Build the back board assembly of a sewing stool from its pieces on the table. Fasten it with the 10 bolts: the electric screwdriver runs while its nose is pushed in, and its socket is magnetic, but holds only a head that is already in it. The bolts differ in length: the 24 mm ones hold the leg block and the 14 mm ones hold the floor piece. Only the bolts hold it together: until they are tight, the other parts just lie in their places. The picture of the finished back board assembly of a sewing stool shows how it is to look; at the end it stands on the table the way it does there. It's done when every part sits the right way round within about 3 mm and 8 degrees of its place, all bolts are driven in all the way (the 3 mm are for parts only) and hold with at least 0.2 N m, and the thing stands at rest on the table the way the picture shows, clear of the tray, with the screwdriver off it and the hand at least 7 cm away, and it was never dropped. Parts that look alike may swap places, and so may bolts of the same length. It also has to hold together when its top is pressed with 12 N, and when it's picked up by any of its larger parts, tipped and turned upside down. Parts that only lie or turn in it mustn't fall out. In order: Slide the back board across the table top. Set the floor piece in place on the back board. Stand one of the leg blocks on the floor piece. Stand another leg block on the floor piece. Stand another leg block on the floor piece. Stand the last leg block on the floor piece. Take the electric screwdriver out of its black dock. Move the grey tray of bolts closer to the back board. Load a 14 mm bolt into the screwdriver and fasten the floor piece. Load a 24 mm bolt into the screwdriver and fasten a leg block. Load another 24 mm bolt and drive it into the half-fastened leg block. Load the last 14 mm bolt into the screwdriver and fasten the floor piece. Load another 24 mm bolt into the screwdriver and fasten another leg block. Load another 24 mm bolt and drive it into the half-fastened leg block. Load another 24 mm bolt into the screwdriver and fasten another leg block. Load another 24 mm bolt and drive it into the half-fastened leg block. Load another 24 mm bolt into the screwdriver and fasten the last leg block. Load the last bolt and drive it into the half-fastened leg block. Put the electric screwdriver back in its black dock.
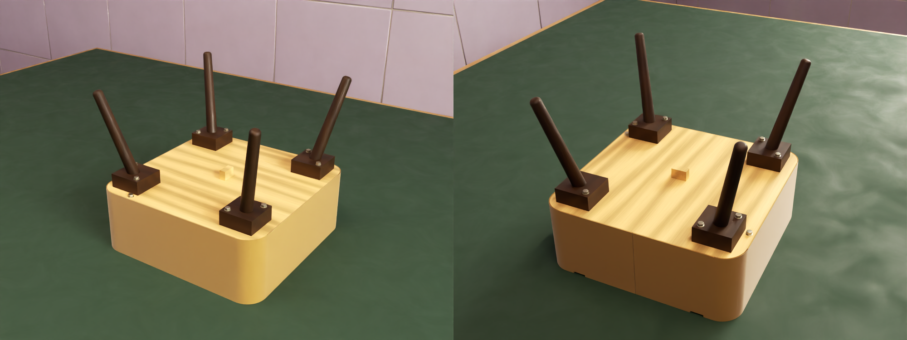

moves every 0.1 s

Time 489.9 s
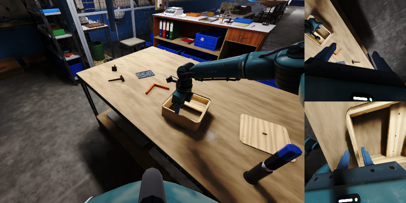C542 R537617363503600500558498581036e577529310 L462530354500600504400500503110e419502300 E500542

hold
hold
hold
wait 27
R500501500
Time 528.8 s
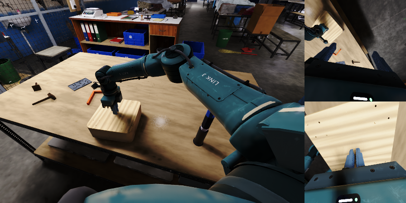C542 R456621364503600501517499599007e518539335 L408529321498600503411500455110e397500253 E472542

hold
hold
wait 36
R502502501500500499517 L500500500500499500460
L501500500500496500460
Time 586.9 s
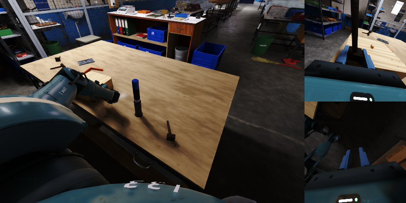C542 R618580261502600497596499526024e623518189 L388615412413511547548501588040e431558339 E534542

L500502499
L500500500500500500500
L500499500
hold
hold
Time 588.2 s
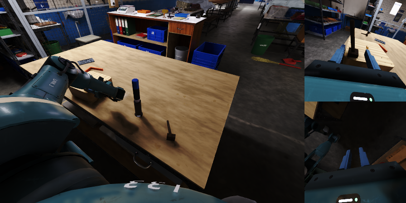C542 R618580261502600497596499526024e623518189 L398604406413511548548500588059e427549339 E534542

L501452497
L500449499
L500448500
L500447501
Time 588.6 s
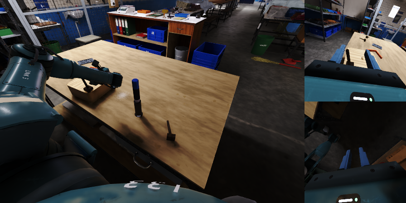C542 R618580261502600497596499526024e623518189 L399582406413512548548500588059e416539335 E534542

L501448500500499501500e484483489
L503450499498499501500
L510456497494498500500
L519470490488496498500
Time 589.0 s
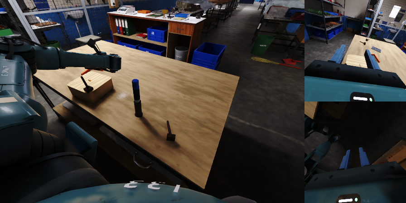C542 R618580261502600497596499526024e623518189 L402562405412515545546506589059e410533331 E534542

L530483484482495497500
L541495478476495495500e523479512
L547501475471495493500e535464513
L547502473470496493500e541458511
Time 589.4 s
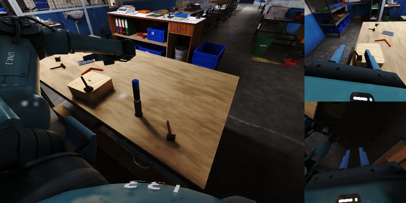C542 R618580261502600497596499526024e623518189 L419560395412537529542536583059e420523335 E534542

L547502472471496492500e540464507
L548504471471497490500e538472505
L549506471470499488500e534480504
L550505471471500486500e531485503
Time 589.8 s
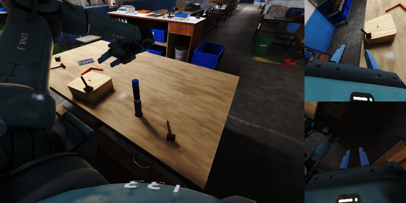C542 R618580261502600497596498526024e623519189 L440562383418557506548562562059e436511337 E534542

L550505471472501485500e529489502
L550504472473503484500e526493501
L551503472474504483500e524495501
L551503472475504482500
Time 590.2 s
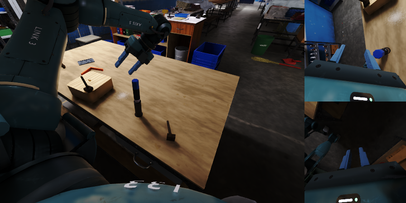C542 R618580261502600497596499526024e623519189 L462565371434573484567567532059e447507338 E534542

L551503472476505481500e518502503
L550504472477506479500
L550504473479506478500
L550503475480507477500
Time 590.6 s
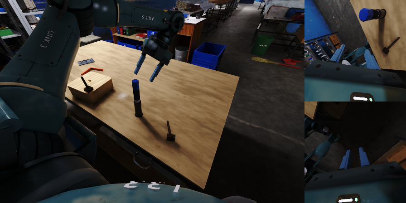C542 R618581261502600497596498526024e623519189 L485569359455581463587549503059e454510339 E534542

L552502475481507476500
L552502475483507475500
L550504476485507475500e511511503
L544510479488506478500
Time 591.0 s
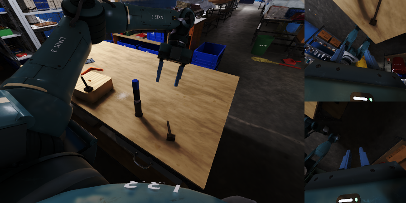C542 R618581261502600497596499526024e623518189 L508573348479582446598514484059e460514341 E534542

L534519484491504483500
L522533490494502489500
L512544495497501493500
L505551499
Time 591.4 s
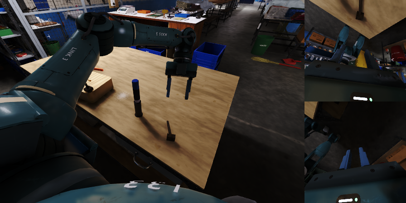C542 R618581261502600497596499526024e623519189 L518589344489579440598498479059e463523343 E534542

L501553501
L500554500
L500554500
L500554500e510524500
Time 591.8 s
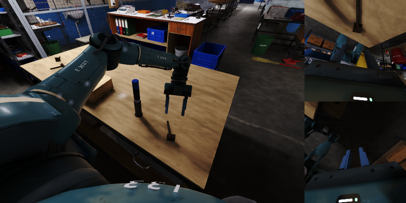C542 R618580261502600497596498526024e623518189 L518613344489579440598498480059e466534344 E534542

L499551500
L499545501
L500537500
L500526500
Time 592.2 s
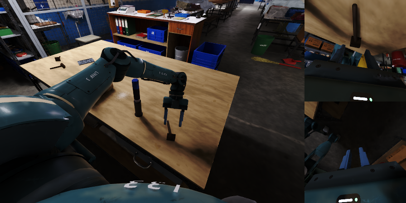C542 R618580261502600497596499526024e623518189 L517630344489579440598498480059e470544344 E534542

L500515500
hold
L500501500
hold
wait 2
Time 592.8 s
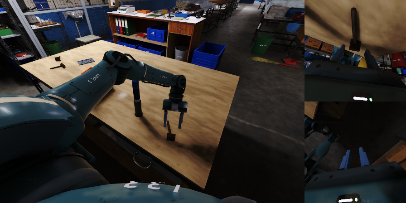C542 R618580261502600497596499526024e623518189 L517633344490580441598498480059e471547343 E534542

hold
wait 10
L500502499
L500504497
L499508494
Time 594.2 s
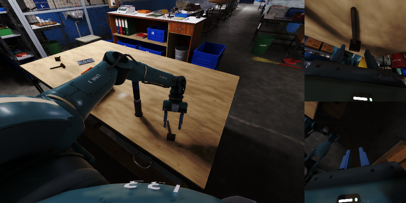C542 R618580261502600497596499526024e623518189 L517634343490580441598498480059e471547343 E534542

L499512491
L499515489
L499516488
L499515489
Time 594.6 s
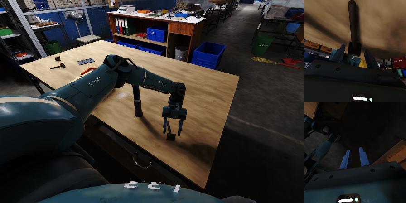C542 R618580261502600497596499526024e623518189 L517641338489580440598498480059e470550343 E534542

L499512492
L499508495
L499505497
hold
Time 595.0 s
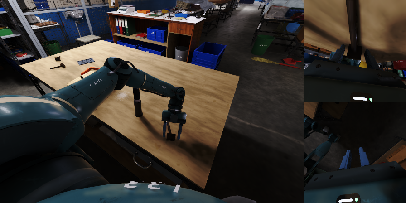C542 R618580261502600497596499526024e623518189 L516644336490580441598498480059e470551343 E534542

hold
L500500500500499500460
L500500500500500500460
L500500500500500500460
L500500500500500500460
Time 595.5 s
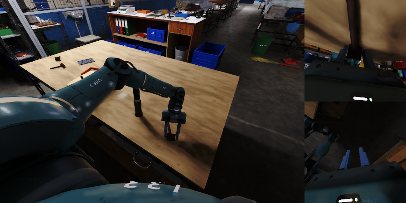C542 R618580261502600497596499526024e623518189 L516644336490580441598498480041e470552343 E534542

L500500500500500500460
hold
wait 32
L500499500
L500496500
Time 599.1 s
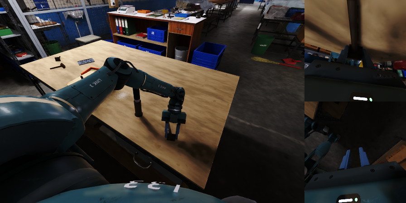C542 R618580261502600497596499526024e623518189 L516644336490580441598498480039e470551343 E534542

L500491500
L500484500
L501478501500501498500
L505472503501504492500
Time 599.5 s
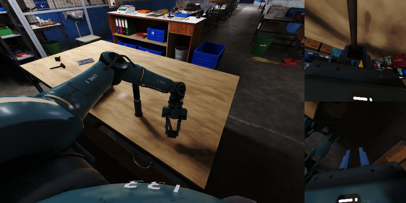C542 R618580261502600497596499526024e623518189 L517636337491580441598495479039e468547344 E534542

L507470505502508486500
L510469508504512479500e478481503
L513470511506515474500
L514470511509517471500
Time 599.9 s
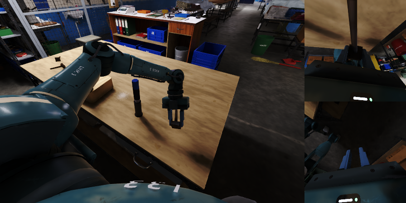C542 R618580261502600497596499526024e623518189 L525624342508585448585467459039e458540345 E534542

L514470511511517471500
L514469512513517471500
L514470512514518472500
L514470513516518473500
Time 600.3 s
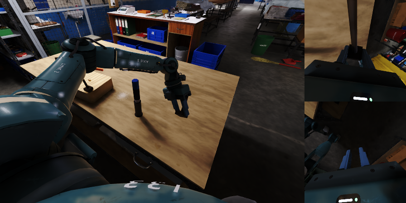C542 R618580261502600497596499526024e623518189 L535611349533585460551448431039e446538345 E534542

L513469513518517474500
L513468512520516475500
L513468512522516477500
L514468512524515478500e484496496
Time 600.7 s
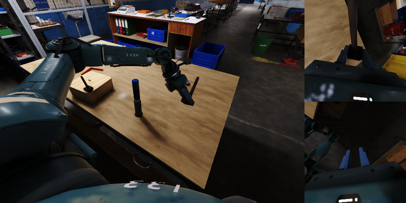C542 R618580261502600497596499526024e623518189 L545594357555580475513463408039e437537343 E534542

L514468512525514479500
L512471511524512482500
L510476510521510485500
L508482507515507490500
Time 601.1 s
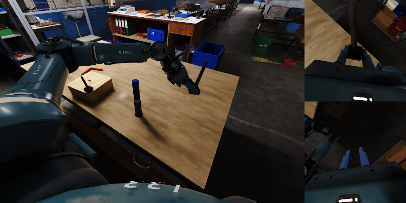C542 R618581261502600497596499526024e623519189 L552579362572569490491495401039e432537342 E534542

L505490504509504494500
L503495502
L501499501501500499500
hold
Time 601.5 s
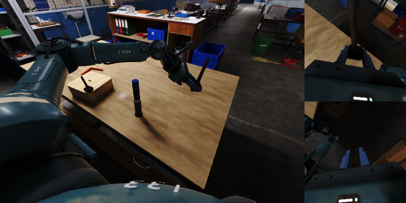C542 R618581261502600497596499526024e623519189 L554577362574567492488501401039e432537342 E534542

hold
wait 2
B500502499
B500505499
B499508498
